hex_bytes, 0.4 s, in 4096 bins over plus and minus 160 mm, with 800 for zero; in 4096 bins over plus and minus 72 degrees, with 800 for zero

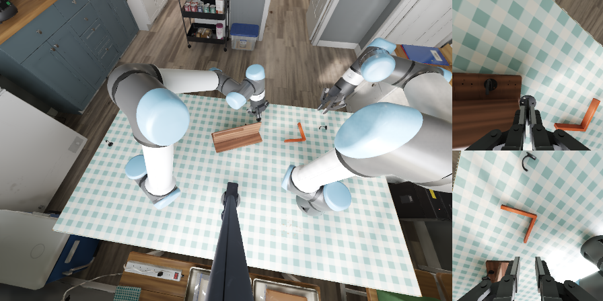R 492 598 514, -24 95 -19, 39 -8 -92, 22. L 187 702 562, 24 97 1, 91 -22 35, 5. Camera 842, 0 91 42, 100 0 0

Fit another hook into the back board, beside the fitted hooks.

BF4AA088284386B492BE08D8720A1593376386EFFF
